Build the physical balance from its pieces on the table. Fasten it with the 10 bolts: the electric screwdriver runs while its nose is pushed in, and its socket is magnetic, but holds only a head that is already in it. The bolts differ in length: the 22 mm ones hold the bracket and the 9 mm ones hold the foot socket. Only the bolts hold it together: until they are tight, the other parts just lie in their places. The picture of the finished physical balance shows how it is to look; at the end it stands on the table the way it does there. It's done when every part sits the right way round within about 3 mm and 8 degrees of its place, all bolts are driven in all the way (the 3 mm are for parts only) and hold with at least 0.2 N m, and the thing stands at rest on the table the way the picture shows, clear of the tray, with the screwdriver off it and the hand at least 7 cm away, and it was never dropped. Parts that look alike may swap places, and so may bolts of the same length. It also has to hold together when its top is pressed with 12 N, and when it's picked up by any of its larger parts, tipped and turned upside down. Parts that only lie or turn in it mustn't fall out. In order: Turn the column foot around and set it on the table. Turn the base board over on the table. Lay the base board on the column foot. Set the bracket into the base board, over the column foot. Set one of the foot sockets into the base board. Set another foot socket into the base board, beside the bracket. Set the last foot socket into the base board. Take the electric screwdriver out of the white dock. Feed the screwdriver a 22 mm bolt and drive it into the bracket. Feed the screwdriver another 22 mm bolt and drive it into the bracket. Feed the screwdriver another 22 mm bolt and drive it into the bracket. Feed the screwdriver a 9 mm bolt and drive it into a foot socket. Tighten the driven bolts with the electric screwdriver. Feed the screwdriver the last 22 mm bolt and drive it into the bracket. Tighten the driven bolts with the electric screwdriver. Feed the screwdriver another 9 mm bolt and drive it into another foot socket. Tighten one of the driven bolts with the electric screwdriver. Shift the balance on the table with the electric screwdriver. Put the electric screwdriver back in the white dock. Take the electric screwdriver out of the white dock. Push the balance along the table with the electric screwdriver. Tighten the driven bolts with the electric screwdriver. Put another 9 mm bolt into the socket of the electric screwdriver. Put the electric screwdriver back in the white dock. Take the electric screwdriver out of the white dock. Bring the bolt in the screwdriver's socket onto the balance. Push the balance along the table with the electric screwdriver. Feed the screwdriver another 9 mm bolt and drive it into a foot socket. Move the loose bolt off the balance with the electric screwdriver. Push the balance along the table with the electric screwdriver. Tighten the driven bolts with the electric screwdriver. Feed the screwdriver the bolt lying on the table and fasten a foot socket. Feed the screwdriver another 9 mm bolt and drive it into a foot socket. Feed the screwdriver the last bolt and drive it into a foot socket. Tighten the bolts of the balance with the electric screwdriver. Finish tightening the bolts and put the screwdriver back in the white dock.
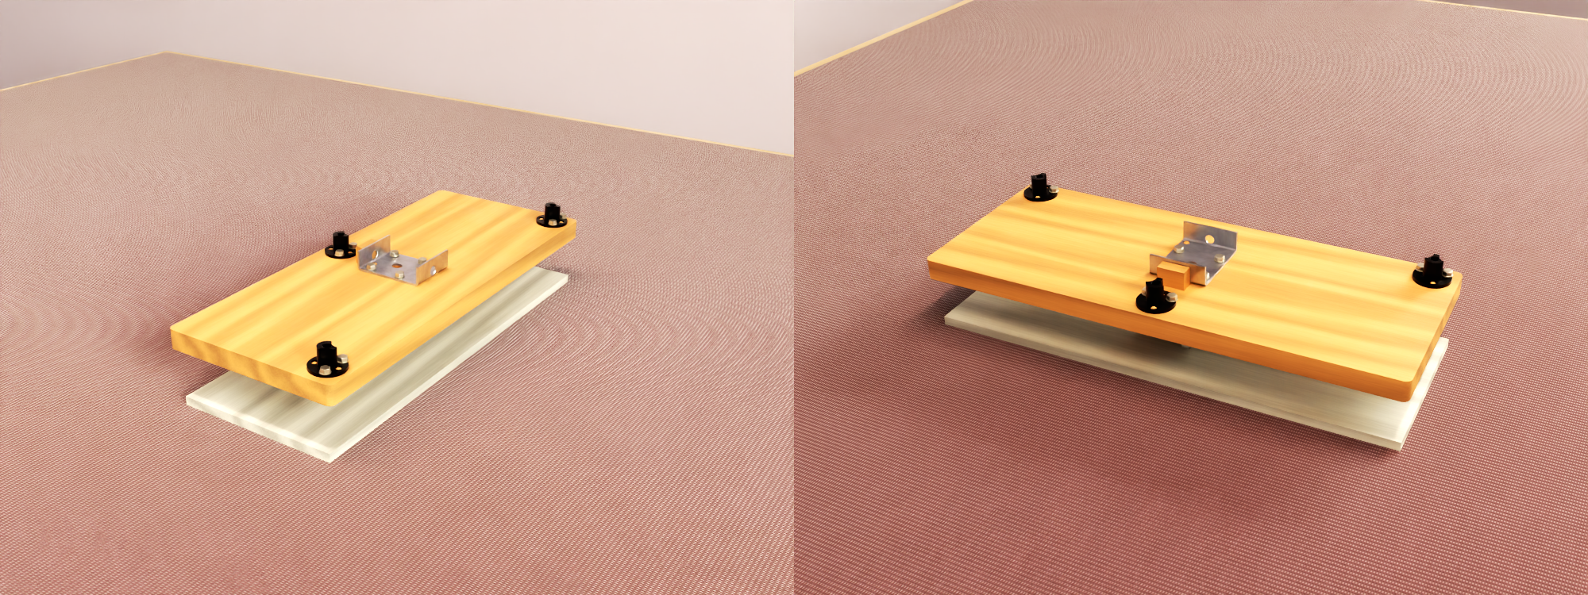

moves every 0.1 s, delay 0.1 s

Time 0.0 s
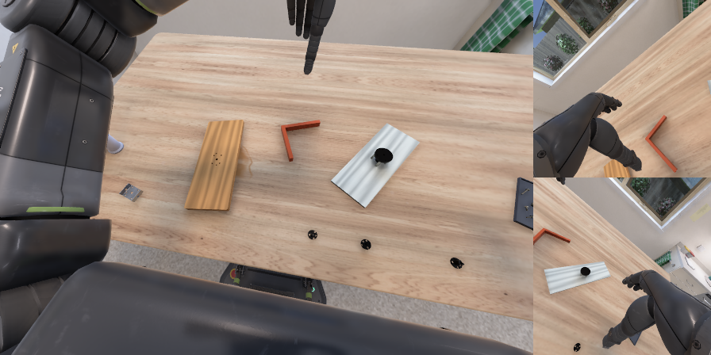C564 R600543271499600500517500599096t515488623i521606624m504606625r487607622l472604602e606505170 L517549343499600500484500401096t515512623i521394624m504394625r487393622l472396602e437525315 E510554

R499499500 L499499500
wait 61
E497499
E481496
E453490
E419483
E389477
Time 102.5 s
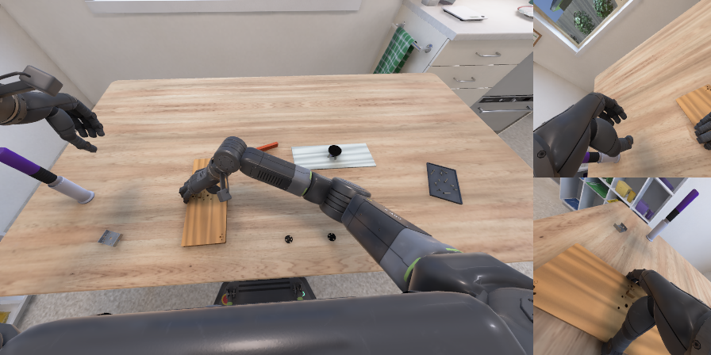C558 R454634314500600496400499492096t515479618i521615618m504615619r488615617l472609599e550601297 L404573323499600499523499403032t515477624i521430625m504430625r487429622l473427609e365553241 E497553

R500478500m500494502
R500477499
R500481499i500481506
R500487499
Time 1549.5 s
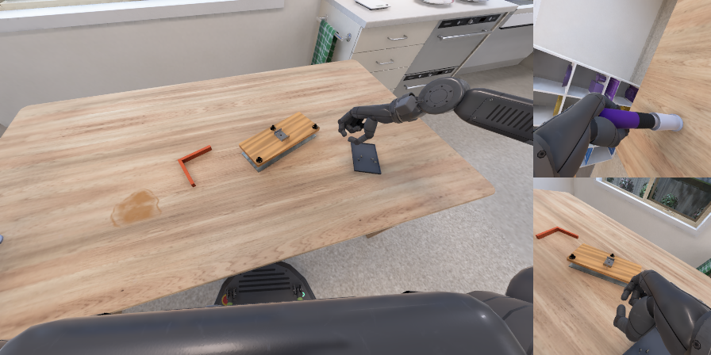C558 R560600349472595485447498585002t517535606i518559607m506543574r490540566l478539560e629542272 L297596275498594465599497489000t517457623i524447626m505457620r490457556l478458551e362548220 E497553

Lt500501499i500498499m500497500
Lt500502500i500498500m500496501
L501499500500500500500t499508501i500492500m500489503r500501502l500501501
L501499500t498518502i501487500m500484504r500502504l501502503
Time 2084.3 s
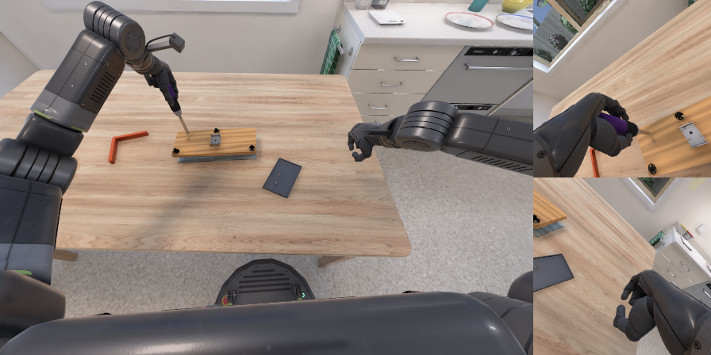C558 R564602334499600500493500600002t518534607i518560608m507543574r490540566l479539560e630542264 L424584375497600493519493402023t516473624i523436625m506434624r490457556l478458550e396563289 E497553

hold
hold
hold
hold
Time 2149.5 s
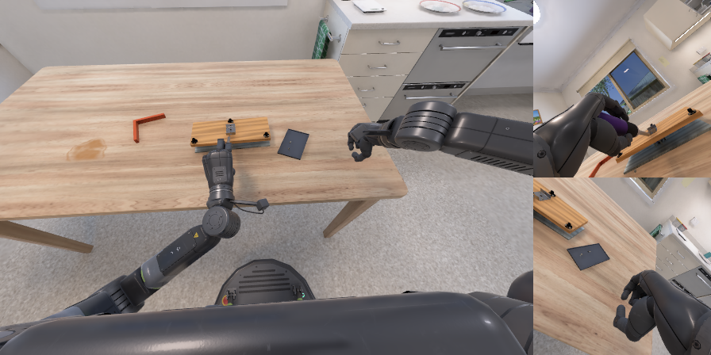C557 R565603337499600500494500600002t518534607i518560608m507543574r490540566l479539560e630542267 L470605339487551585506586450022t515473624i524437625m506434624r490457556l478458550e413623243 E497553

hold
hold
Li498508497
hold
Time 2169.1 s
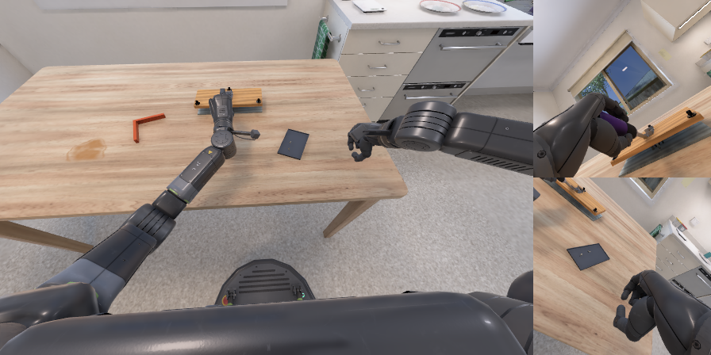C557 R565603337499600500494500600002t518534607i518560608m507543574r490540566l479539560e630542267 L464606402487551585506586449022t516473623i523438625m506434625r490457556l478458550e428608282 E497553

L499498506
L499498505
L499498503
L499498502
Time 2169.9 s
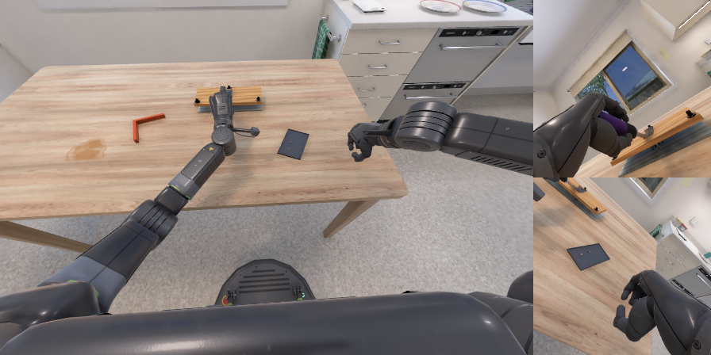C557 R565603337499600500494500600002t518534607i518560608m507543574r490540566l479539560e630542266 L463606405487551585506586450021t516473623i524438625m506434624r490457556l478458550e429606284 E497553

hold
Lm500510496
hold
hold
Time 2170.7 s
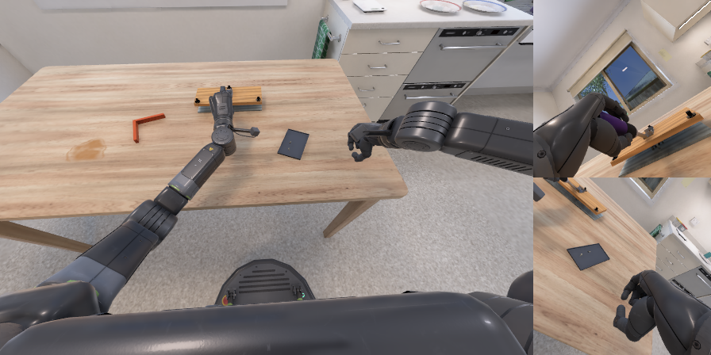C557 R565603337499600500494500600002t518534607i518560608m507543574r490540566l479539560e630542266 L463606405487551585506586450021t516473623i524438625m506434624r490457556l478458550e429606284 E497553

L499498496
L500496493
L500493490
L500488489
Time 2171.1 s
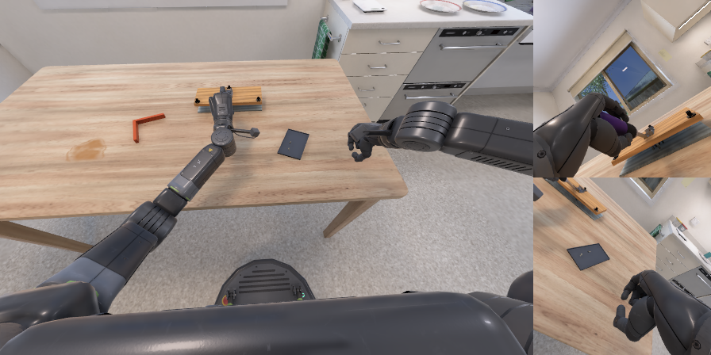C557 R565603337499600500494500600002t518534607i518560608m507543574r490540566l479539560e630542266 L464605403487551585506586450021t516473623i524438625m506434624r490457556l478458550e428607283 E497553

L499483489
L499480490e490498499
L500482491
L500487494
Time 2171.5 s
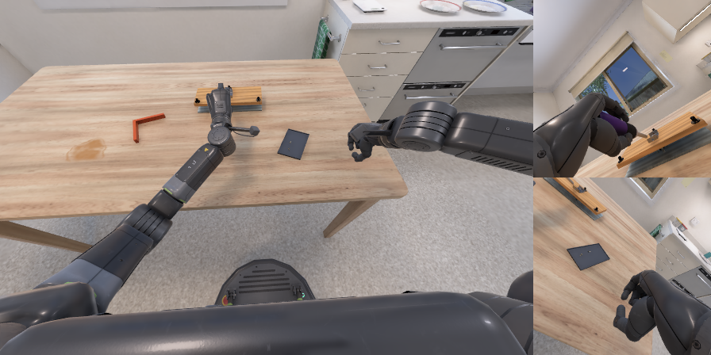C557 R565603337499600500494500600002t518534607i518560608m507543574r490540566l479539560e630542266 L464599399487551585506586450021t516473623i524438625m506434624r490457556l478458550e426607282 E497553

L500492496
hold
hold
hold
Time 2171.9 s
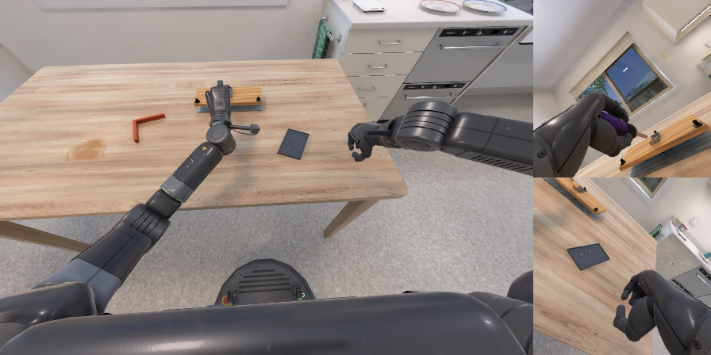C557 R565603337499600500494500600002t518534607i518560608m507543574r490540566l479539560e630542266 L464597398487551585506586450021t516473623i524438625m506434624r490457556l478458550e424607282 E497553

L499498499
hold
hold
Lt500477492
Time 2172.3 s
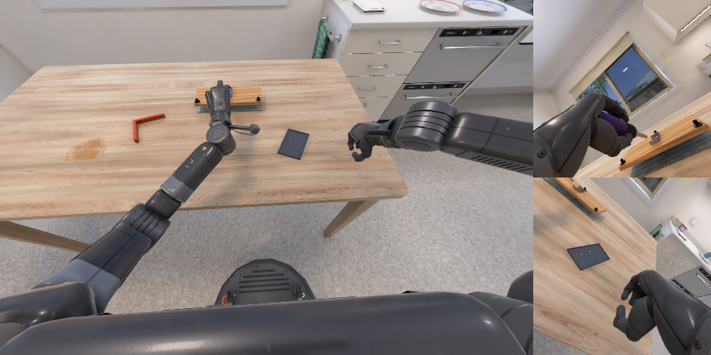C557 R565603337499600500494500600002t518534607i518560608m507543574r490540566l479539560e630542266 L464597398487551585506586450021t516473623i524438625m506434624r490457556l478458550e424607282 E497553

hold
hold
hold
hold
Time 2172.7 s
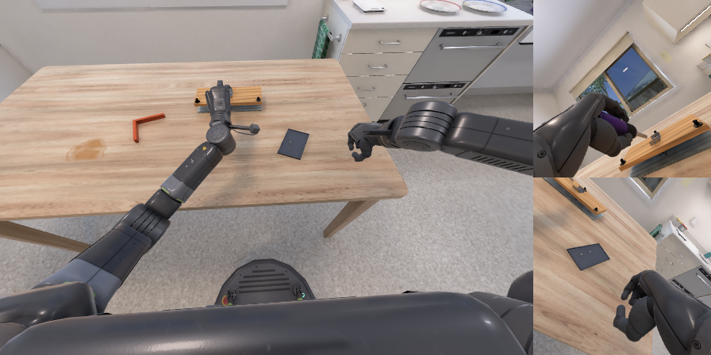C557 R565603337499600500494500600002t518534607i518560608m507543574r490540566l479539560e630542266 L464597398487551585506586450021t516473623i524438625m506434624r490457556l478458550e424607282 E497553

hold
hold
hold
hold
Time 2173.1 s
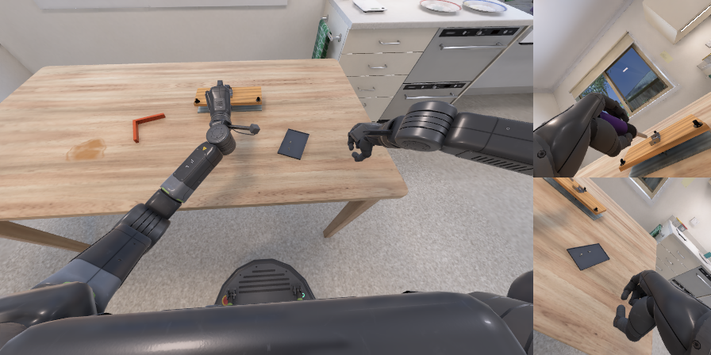C557 R565603337499600500494500600002t518534607i518560608m507543574r490540566l479539560e630542266 L464597398487551585506586450021t516473623i524438625m506434624r490457556l478458550e424607282 E497553

hold
hold
hold
hold
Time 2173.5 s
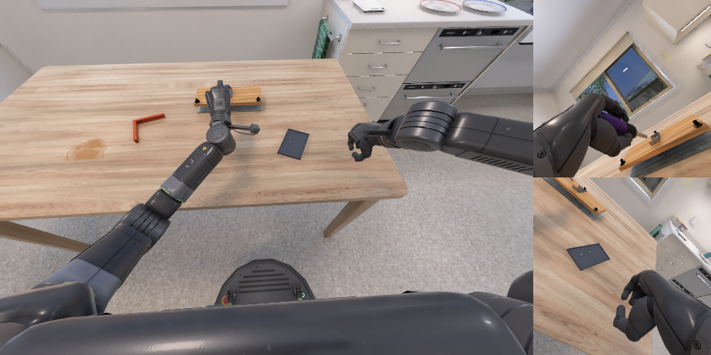C557 R565603337499600500494500600002t518534607i518560608m507543574r490540566l479539560e630542266 L464597398487551585506586450021t516473623i524438625m506434624r490457556l478458550e424607282 E497553

hold
hold
hold
hold
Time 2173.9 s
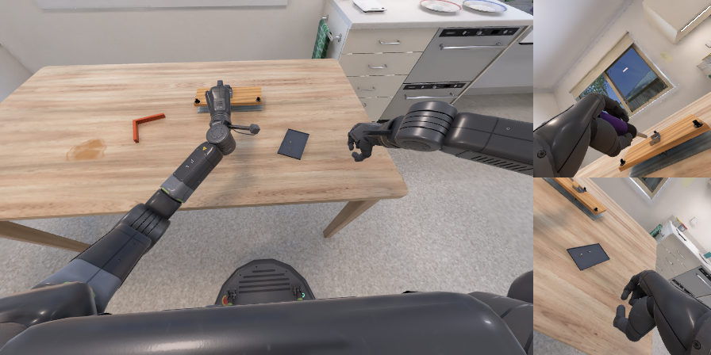C557 R565603337499600500494500600002t518534607i518560608m507543574r490540566l479539560e630542266 L464597398487551585506586450021t516473623i524438625m506434624r490457556l478458550e424607282 E497553

hold
hold
hold
hold
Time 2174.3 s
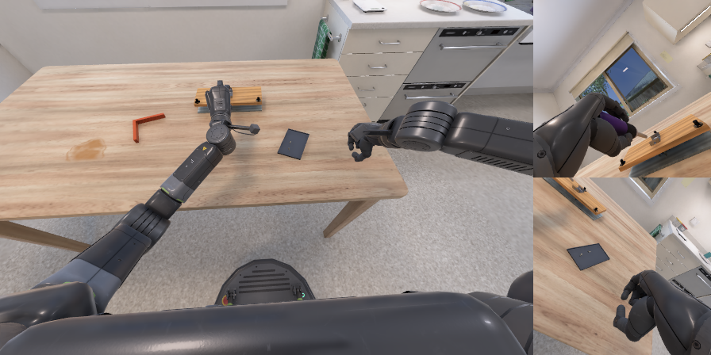C557 R565603337499600500494500600002t518534607i518560608m507543574r490540566l479539560e630542266 L464597398487551585506586450021t516473623i524438625m506434624r490457556l478458550e424607282 E497553

hold
hold
hold
hold
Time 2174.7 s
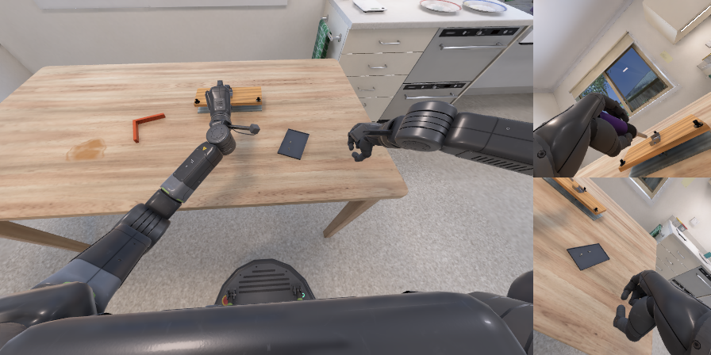C557 R565603337499600500494500600002t518534607i518560608m507543574r490540566l479539560e630542266 L464597398487551585506586450021t516473623i524438625m506434624r490457556l478458550e424607282 E497553

hold
hold
hold
hold
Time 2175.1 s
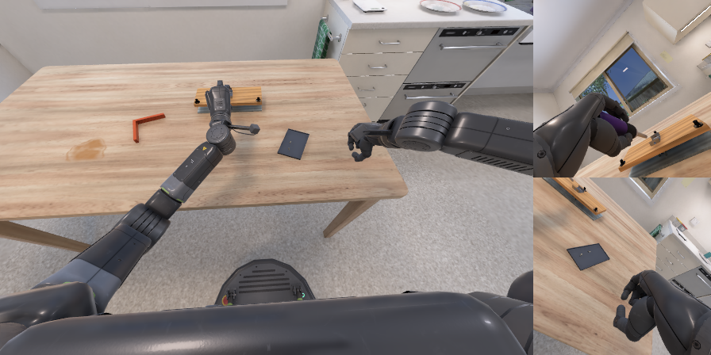C557 R565603337499600500494500600002t518534607i518560608m507543574r490540566l479539560e630542266 L464597398487551585506586450021t516473623i524438625m506434624r490457556l478458550e424607282 E497553

hold
hold
hold
hold
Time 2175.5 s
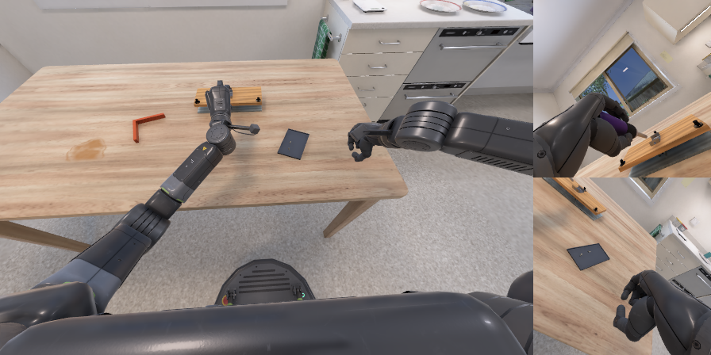C557 R565603337499600500494500600002t518534607i518560608m507543574r490540566l479539560e630542266 L464597398487551585506586450021t516473623i524438625m506434624r490457556l478458550e424607282 E497553

Lm500511496
hold
hold
L498497497500501500500
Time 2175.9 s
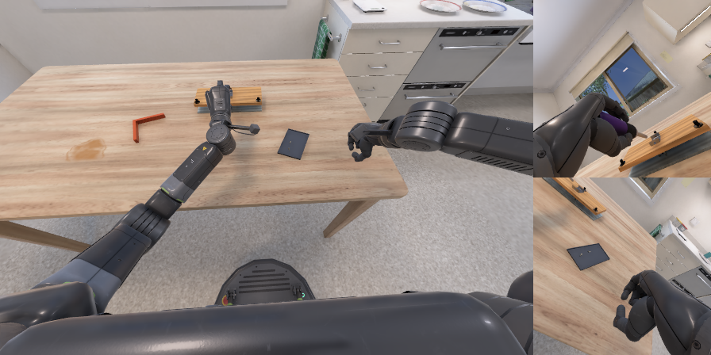C557 R565603337499600500494500600002t518534607i518560608m507543574r490540566l479539560e630542266 L464597398487551585506586450021t516473623i524438625m506434625r490457556l478458550e424607282 E497553

L496495495499502500500
L491492491498503500500t499477492
L487489487496505500500
L483486482494507500500
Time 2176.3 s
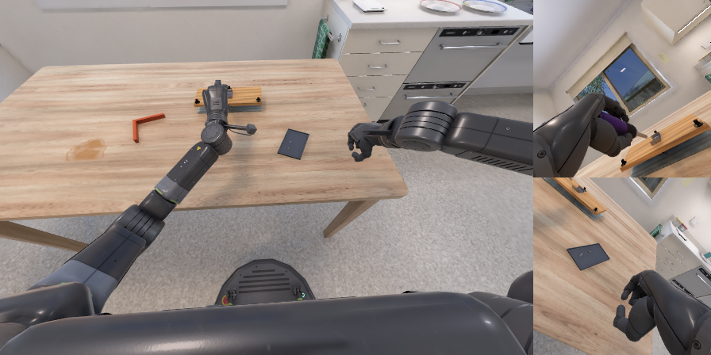C557 R565603337499600500494500600002t518534607i518560608m507543574r490540566l479539560e630542266 L462595396490553584504585448021t515473623i524438625m506434625r490457556l478458550e421607281 E497553

L480483477493509499500
L478480474492510499500t500477492
L476478473492510500500
L476478474491510500500e449465488
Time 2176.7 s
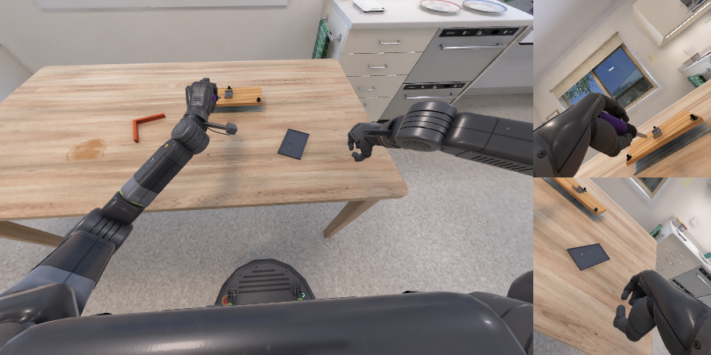C557 R565603337499600500494500600002t518534607i518560608m507543574r490540566l479539560e631542266 L454589387500561579498579439021t515473623i524438625m506434625r490457556l478458550e406602277 E497553

L475479474490511499500
L477478478489509499500
L480479482488506499500
L485479489486501499500
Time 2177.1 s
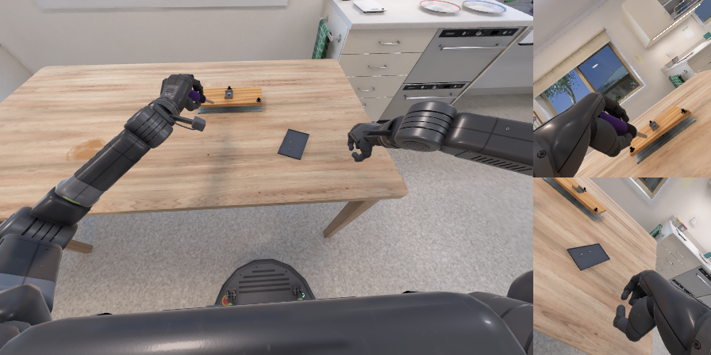C557 R565603337499600500494500600002t518534607i518560608m507543574r490540566l479539560e631542266 L445581377511573568489569428021t515472623i524438625m506434625r490457556l478458550e384584272 E497553

L488481494484498499500
L493482500483494499500
L495484504482491499500
L496485507481489499500i499503499
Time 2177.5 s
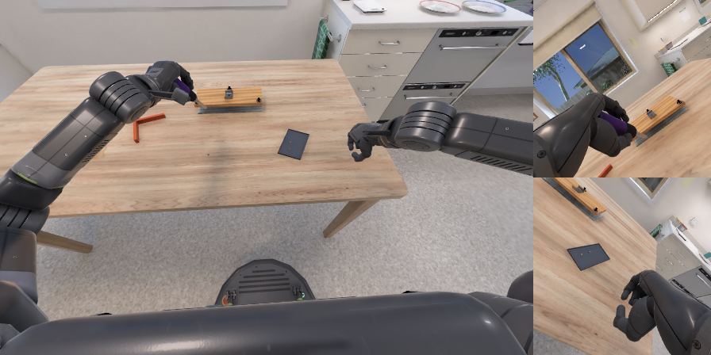C557 R566603337499600500494500600002t518534607i518560608m507543574r490540566l479539560e631542267 L441576376509585552495553415021t515472623i524438625m506434625r490457556l478458550e382575276 E497553

L495486509481489499500
L494489510481489500500m500511495
L493490511481489500500i500504499
L492492512481489500500e523475526
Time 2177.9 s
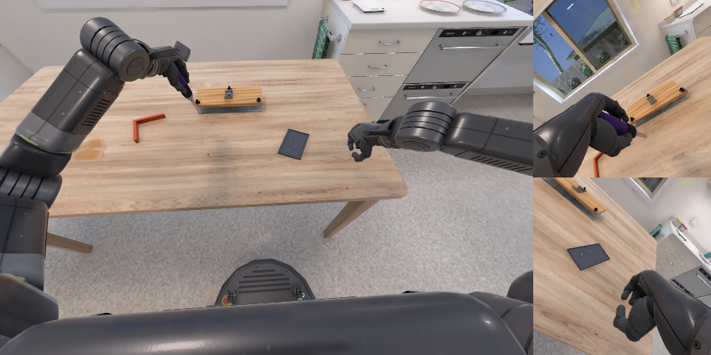C557 R565603337499600500494500600002t518534607i518560608m507543574r490540566l479539560e631542266 L439573379503596528509528404021t515472623i523438625m506433625r490457556l478458550e390568287 E497553

L492493512482489499500
L492495510484491500500
L493496508487492500500
L495497505491494500500
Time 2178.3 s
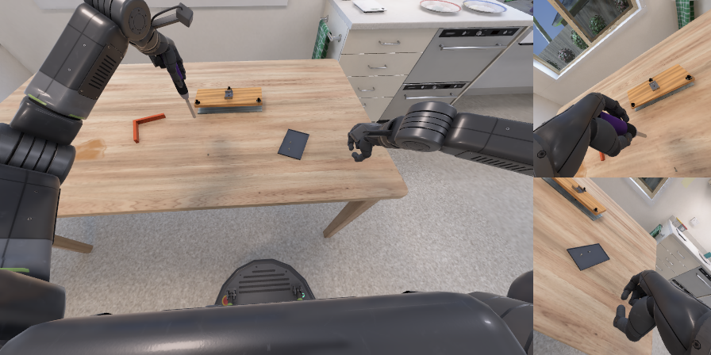C557 R565603337499600500494500600002t518534607i518560608m507543574r490540566l479539560e631542266 L436571383502600504522504403021t515472623i524438625m506433624r490457556l478458550e399558297 E497553

L496497503494496500500t501478492
hold
hold
L500498499m499512495
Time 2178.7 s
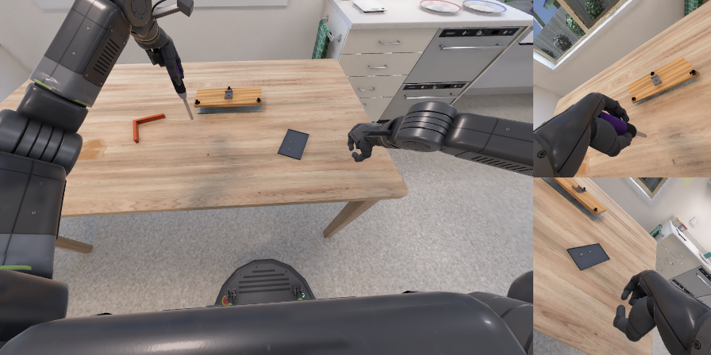C557 R565603337499600500494500600002t518534607i518560608m507543574r490540566l479539560e631542266 L435571384502600497527496404021t515472623i524438625m506433624r490457556l478458550e404555300 E497553

hold
hold
hold
hold
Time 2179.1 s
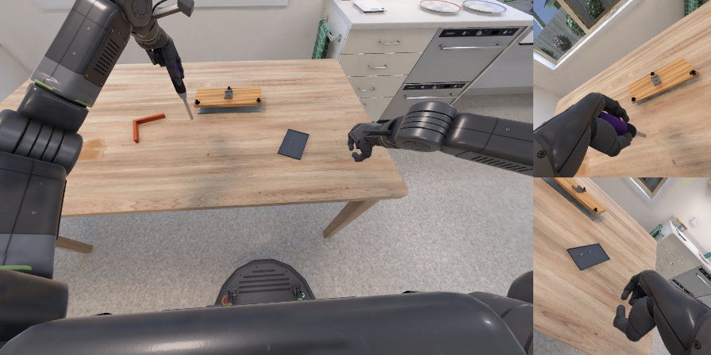C557 R566603337499600500494500600002t518534607i518560608m507543574r490540566l479539560e631542266 L435571384502600497527497404021t515471623i524438625m505433624r490457556l478458550e404555300 E497553

B506497500
B517491500
B530484500
B540478500
